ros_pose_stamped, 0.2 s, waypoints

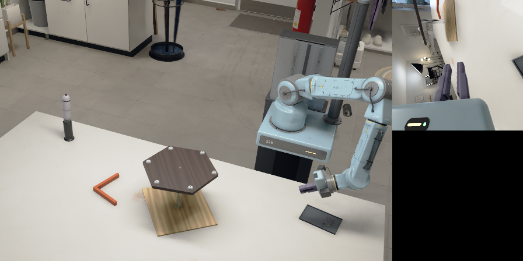R 466 146 145, 26 -88 -41, -39 29 -87, 12. Base. Camera 1855 178 1266, -79 -27 -56, -36 93 6
pose: {position: {x: 0.4661, y: 0.1464, z: 0.1447}, orientation: {x: 0.242, y: -0.803, z: 0.544, w: 0.002}}
gripper: {position: 0.0120}
base: {forward: 0.0000, left: 0.0000, turn_left: 0.000}

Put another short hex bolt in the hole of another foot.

pose: {position: {x: 0.4567, y: 0.1820, z: 0.1191}, orientation: {x: 0.457, y: -0.703, z: 0.542, w: 0.049}}
base: {forward: 0.0001, left: 0.0005, turn_left: -0.001}
